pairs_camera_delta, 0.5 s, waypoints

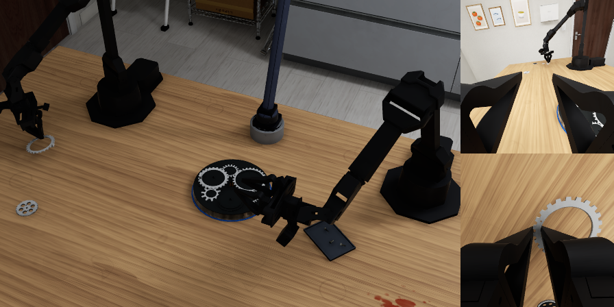R -549 -53 1813, 18 75 64, 23 60 -76, 10. L 28 77 1426, -91 -28 31, 41 -48 77, 40. Camera 1231, -1 -73 -68

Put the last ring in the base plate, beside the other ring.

R: position x=+72 y=+74 z=-99 rotation rx=-20.0 ry=-10.8 rz=-22.0 grip=-4 | L: position x=-1 y=-6 z=+9 rotation rx=-24.6 ry=-5.2 rz=+9.6
